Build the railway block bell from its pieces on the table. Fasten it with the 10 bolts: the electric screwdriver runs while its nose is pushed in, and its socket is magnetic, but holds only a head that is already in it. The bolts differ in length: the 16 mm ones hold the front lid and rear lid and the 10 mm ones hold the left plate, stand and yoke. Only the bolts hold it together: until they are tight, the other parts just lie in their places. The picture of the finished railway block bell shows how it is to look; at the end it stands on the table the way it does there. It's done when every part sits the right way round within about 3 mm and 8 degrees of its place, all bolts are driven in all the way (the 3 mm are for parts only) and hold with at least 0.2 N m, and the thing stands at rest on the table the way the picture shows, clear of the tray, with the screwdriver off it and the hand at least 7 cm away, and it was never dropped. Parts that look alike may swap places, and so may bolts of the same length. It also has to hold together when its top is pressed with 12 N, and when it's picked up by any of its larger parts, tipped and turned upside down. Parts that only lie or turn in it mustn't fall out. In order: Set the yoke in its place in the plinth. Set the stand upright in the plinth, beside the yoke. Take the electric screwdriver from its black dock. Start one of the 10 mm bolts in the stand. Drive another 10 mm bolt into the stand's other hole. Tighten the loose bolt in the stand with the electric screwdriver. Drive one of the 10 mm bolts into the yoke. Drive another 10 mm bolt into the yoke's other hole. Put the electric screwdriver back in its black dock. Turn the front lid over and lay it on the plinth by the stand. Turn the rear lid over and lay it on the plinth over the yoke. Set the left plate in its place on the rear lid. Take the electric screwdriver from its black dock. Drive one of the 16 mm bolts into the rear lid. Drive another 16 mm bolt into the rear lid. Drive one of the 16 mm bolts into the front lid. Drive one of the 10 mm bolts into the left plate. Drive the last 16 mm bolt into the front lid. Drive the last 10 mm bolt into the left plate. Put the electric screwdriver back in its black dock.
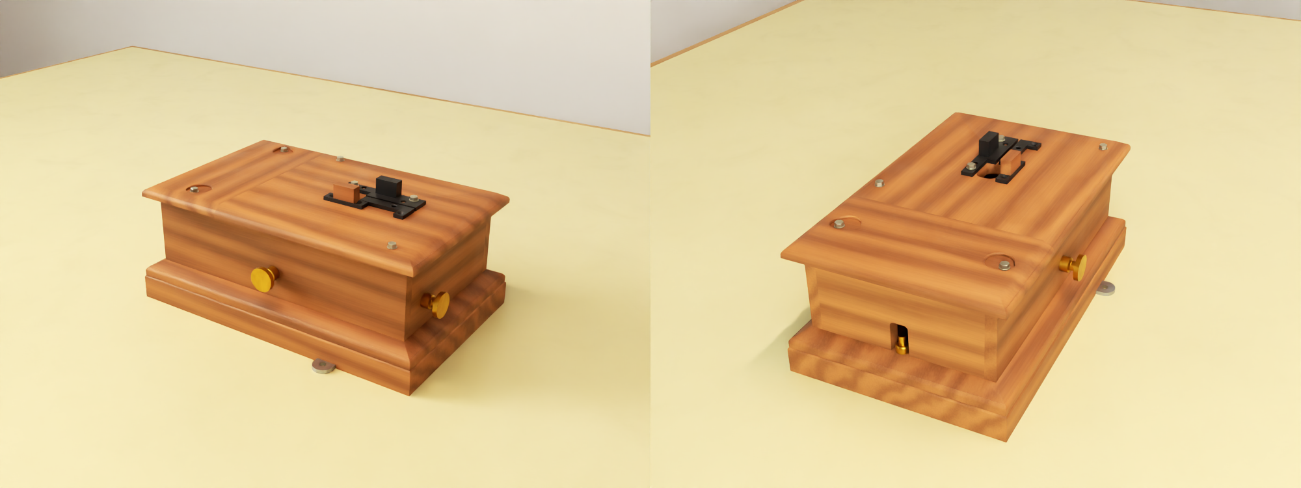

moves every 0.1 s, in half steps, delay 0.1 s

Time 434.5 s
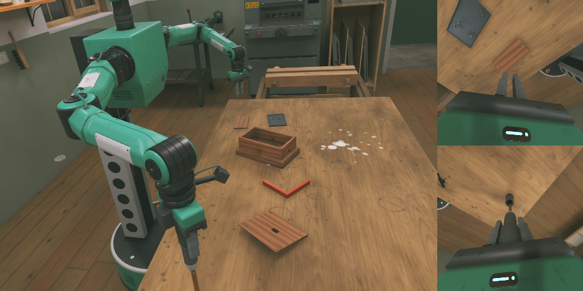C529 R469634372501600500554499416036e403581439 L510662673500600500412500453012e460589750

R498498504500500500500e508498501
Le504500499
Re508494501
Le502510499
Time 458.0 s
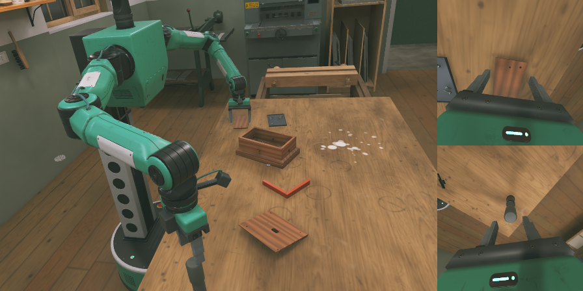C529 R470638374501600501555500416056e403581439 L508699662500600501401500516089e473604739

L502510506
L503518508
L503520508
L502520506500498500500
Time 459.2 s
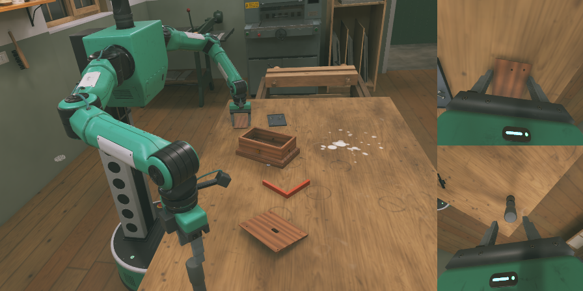C529 R470638374501600501555500416056e403581439 L509705663499600501401499515075e474606737

L498500501499500498490
L498500501500500500490
L498500501500500500490
hold
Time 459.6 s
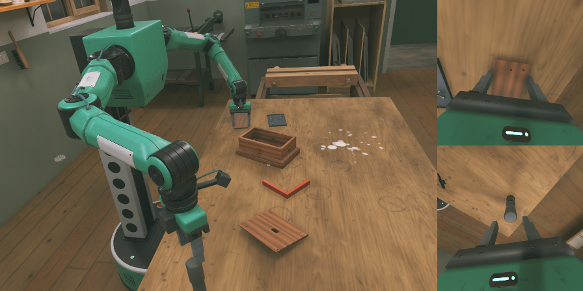C529 R470638374501600501555500416056e403581439 L509705663500600501401500516074e474607737

hold
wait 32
R502498513502502499500 L498496501
R505500528504504499505 L498490501
R509502552510508500500 L499476498
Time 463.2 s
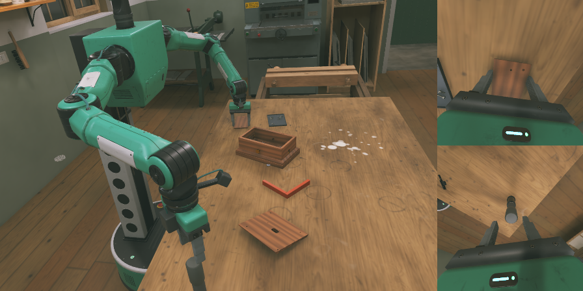C529 R471638375502600502554501416056e403581439 L509705663500600501401500516074e474606737

R514502573518510502500 L500464493
R522500594526512502500 L498454480
R530500609528514502500 L496446463
R535500612528516502500 L495438445
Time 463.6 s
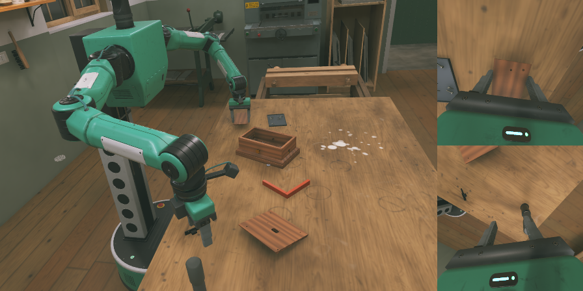C529 R475639391501599516548513413061e400582439 L509697660500600501401500515074e474605738

R537502616531516503505 L497432426e545496466
R536502619531516503500 L497430412498502501500
R532504619531514505504e506504501 L498434409496504501500
R531500622532514507500 L498438409486510500500
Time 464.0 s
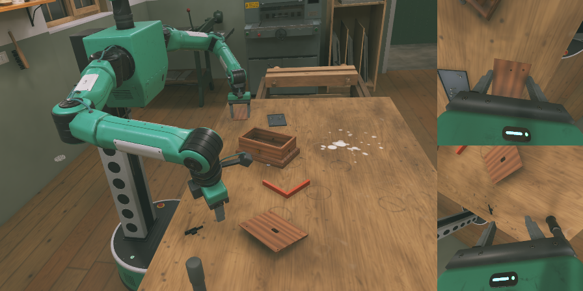C529 R482640414502594535537532413068e399584439 L509683644500600500401500516074e481604732

R531496622532514507500 L496442410474516498500
R533494624532514507500 L497450405463526496500
R534492622532514507505 L498454399454534493500
R535496620530514508500 L499462398446536489500
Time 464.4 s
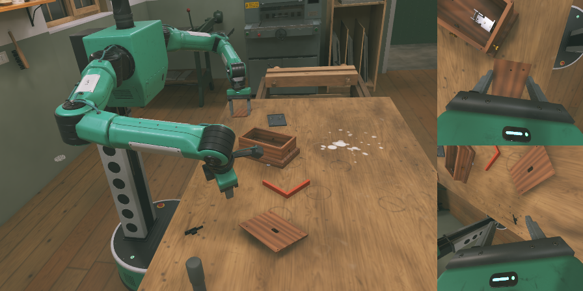C529 R489640439501584555526553419073e400585439 L508672624500598481405506530074e488604725

R530500620530514508500 L499464398442538487500
R531500622531512510500e525512504 L497462402441536482500e497520495
R535496620531512510505 L496458400442534477500
R538494620530512511500 L498456399442532472500
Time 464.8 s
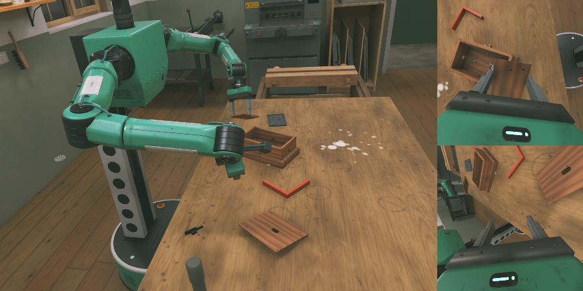C529 R496640463501570571515570431078e403588440 L508664603499583444417531547074e487608724

R534496618530510511503 L499456401442530472500
R532498616531510513500 L500456402441526468500
R531496615531510513500 L500454402440522466500
R530494613531508513500e542524515 L500454405440518464500
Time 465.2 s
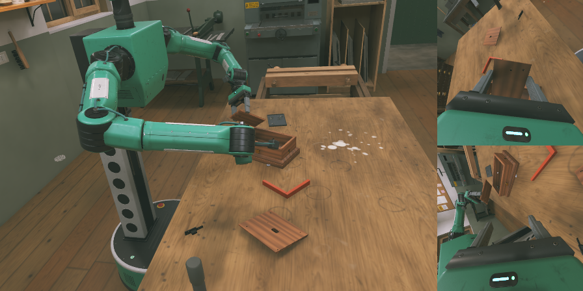C529 R504640487502554584503584446081e410592441 L507655582498554416437565543074e488616719

R529494614531506513505 L498452403441516461500
R533494614529506514500 L500452405443510460500
R533496611529506514500 L498454406443506460500
R532496609529506514500 L496458417448502463500
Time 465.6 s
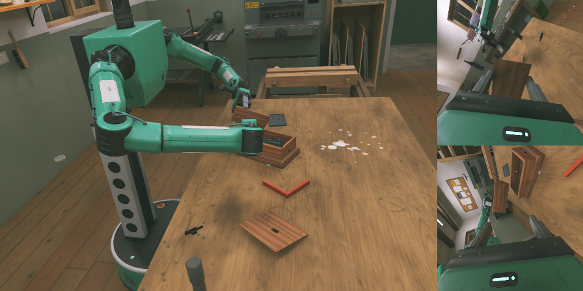C529 R510639508501537593494593463086e419598445 L507646564498521402459589520074e485633708

R527496605526504513503e551538528 L496466432457500469500
R521496597521504510500 L500476454468498478500
R517500588515502507500 L501484473478498486500
R510502571508502504500 L499490488
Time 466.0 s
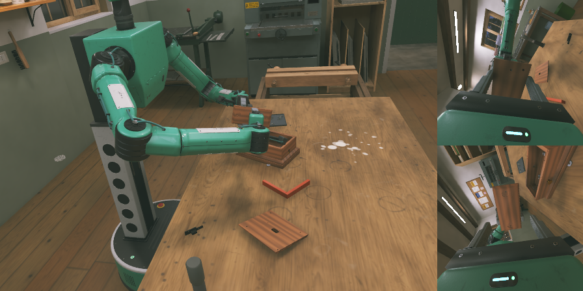C529 R517639531502518598483597483089e428605450 L507639548497488401481597489074e470660687

R504502558504500502500 L498496497496498498500
R499502540
R497504527
R496502512
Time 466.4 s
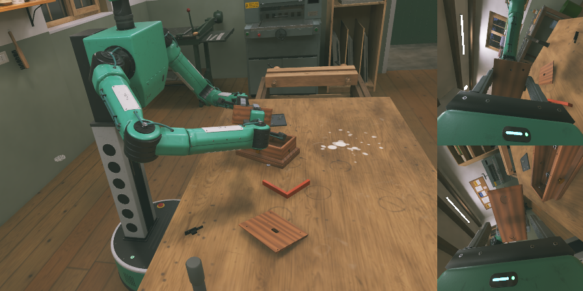C529 R518640542501515599482597486089e433609453 L507638547498485401483597486074e466663683

hold
hold
hold
hold
hold
hold
hold
hold
hold
R498498504
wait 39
R498498504500502500500
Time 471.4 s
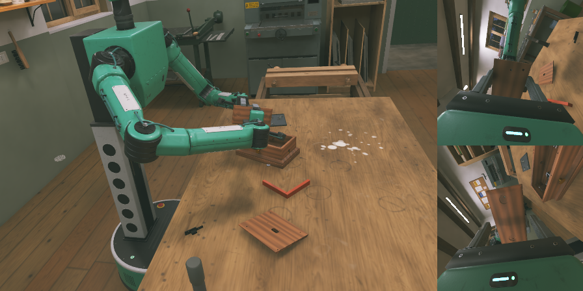C529 R518640543501515599482597486089e433610454 L507639547498485401482597486074e466663683

R496498508
R495500513498502501500
R495500521497502500500
R496500525497502500500
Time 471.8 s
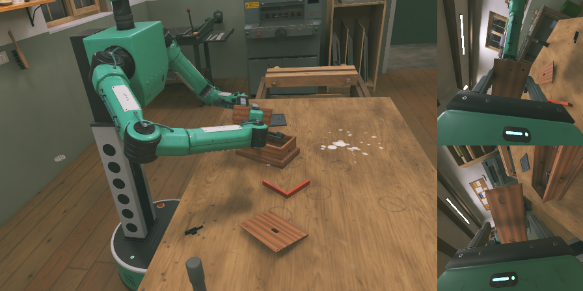C529 R517640544503515599481597485089e433610453 L507639547498485401482597486074e466663683

R497502524
R499504523
R499504523
R499500520
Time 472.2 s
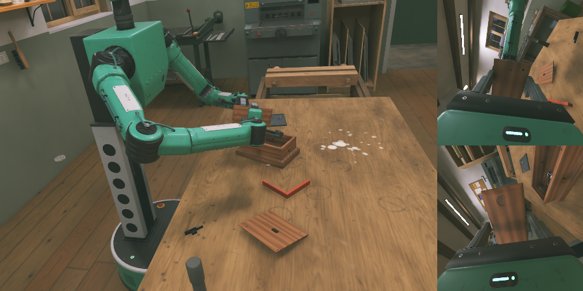C529 R517641549503516599481597485089e434610454 L507639547498485401482597486074e466663683

R500498514
R500498510
hold
R500498503
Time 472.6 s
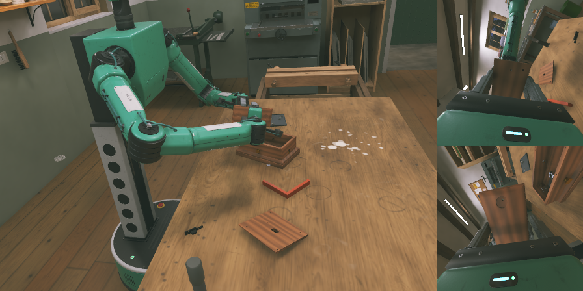C529 R517641551503516599481597485089e435611455 L507639547498485401482597486074e466663683

R500498503500500500460
R500498503500500500460
R498498501500500500460
R498498501500500500490e506494501
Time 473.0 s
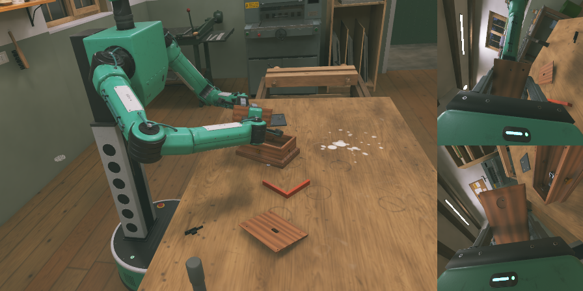C529 R518641551503516599481597485074e435611455 L507639547498486401482597486074e466663683

R497498502500500500490
R497498502500500500490 L498496504499500498500
hold
hold
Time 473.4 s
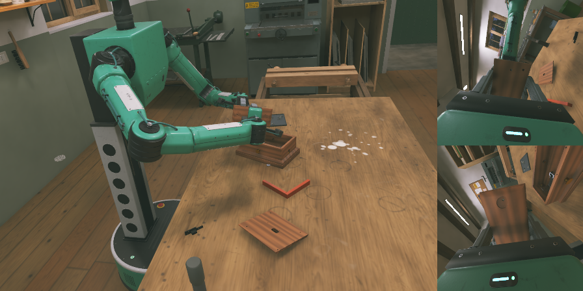C529 R518641551504516599481597485074e435610455 L507639547498486401482597486074e466663683

hold
R498500501
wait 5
L498496501499500498514
hold
hold
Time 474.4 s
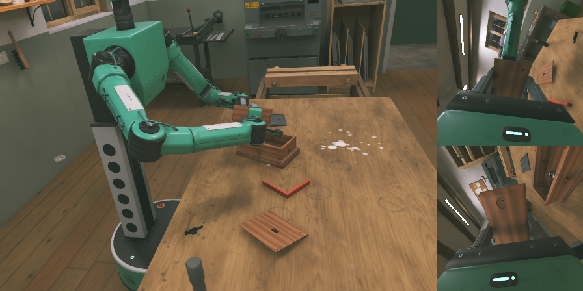C529 R518641551503516599481597485074e435610455 L507639547498486401482597486075e466663683

hold
hold
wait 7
L499498506
L500500510
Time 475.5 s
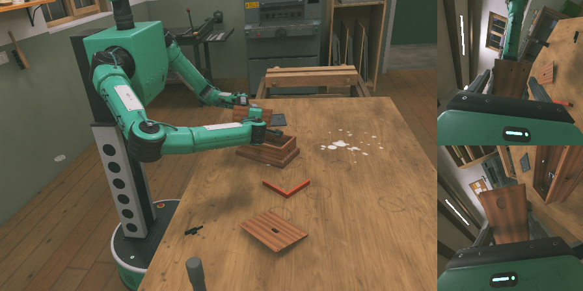C529 R518641551503516599481597485074e435610455 L507638547498485401483598486088e466663683

L500500517
L497502524
L498502528
L500502532
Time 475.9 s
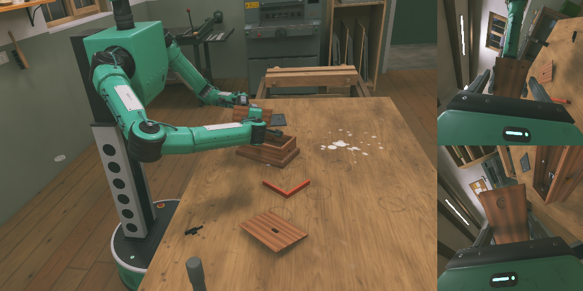C529 R518641551503516599481597485074e435610455 L507639550498485401483598486088e465663685

L499504537
L496506544
L495506545
L497504538
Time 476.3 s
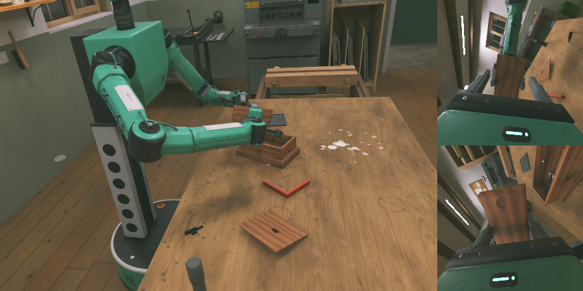C529 R518641551503516599481597485074e435610455 L508640558498485401483598486088e461664690

L496504522
L500500510
hold
hold
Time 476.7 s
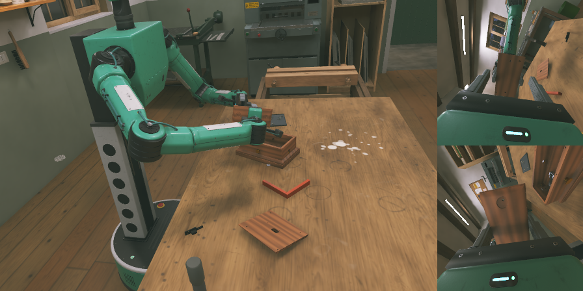C529 R518641551503516599481597485074e435610455 L507641562498485401483598486088e459664694

hold
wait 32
R500498503497500500500 L498500504
R503504505492500496500 L498502511506500501500
R509512509486498490500 L498504526514500500500
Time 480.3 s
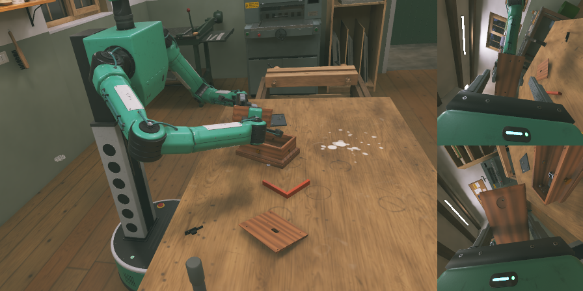C529 R518642551503517598481597484074e435610455 L507641562498486401483598486088e458664694

R516522516479494483500 L501510550523500498500
R526532523467492477500 L503518574533500499500
R533542530455488470500 L503522598543500499500
R539546531450484467500 L505524611550500499500e540368616
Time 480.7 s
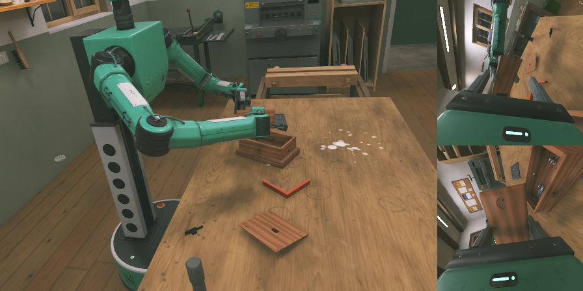C529 R521647554502531595493595469074e441607457 L508644571498501400483599502088e464653708

R544548528446480465500 L504526617553500499500
R544550525444476466500 L502526618553502499500
R544550525444472468500 L498526616553502499500
R542548525446470472500 L499522618555500498500
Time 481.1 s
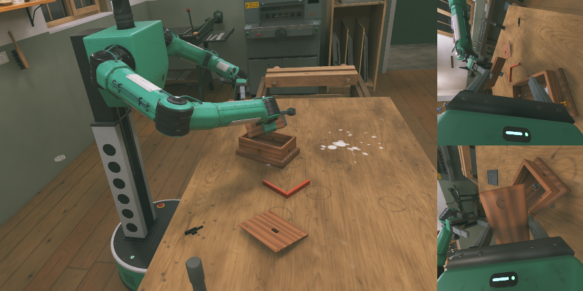C529 R531659561501567574524572435074e455598466 L509650598498541409484590541088e469627730

R540548523446468475500 L498520619555500498500
R539548521445466477500 L499520620556502500500
R540546519446464482500 L498524619554502501500
R540544519446462486500 L496524617553502499500
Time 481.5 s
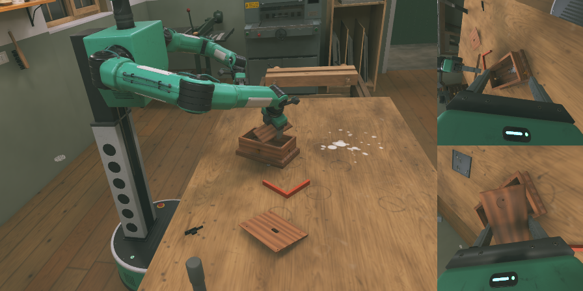C529 R539668565500588548548542423074e471589482 L509655620499570428484571569088e466610741

R540542519449462489500 L499524620553502499500
R537540518453466492500 L502520625556500500500
R526536513462472495500 L503516627556500500500
R517530510473480497500 L500512622553502499500
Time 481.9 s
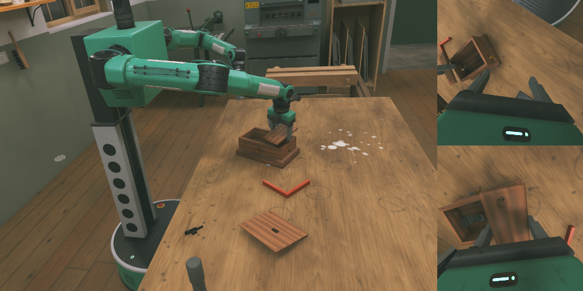C529 R549678570500600510572507431074e483586505 L510660649500593464484535592088e462601747

R508522504487488499500 L498510606547502501500
R503516500494494499500 L496510586540502501500
L497506558529500499500
L498502536519500499500
